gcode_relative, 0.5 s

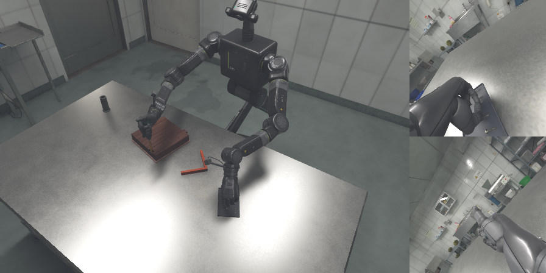R 740 31 228, 27 96 6, 96 -28 5, 0, tips 66 94 79, 22 47 75, 5 41 71, -12 38 69, -29 44 72. L 684 433 12, 4 3 -100, -77 -63 -5, 0, tips 17 -39 106, 19 -52 108, 6 -45 64, -10 -42 57, -22 -42 52. Base. Camera 1249 845 1059, -53 -51 -68, -69 72 1

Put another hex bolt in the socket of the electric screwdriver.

T2 G91 G1 X0.0 Y0.0 Z0.0 A0.0 B0.0 C0.0 S0.5
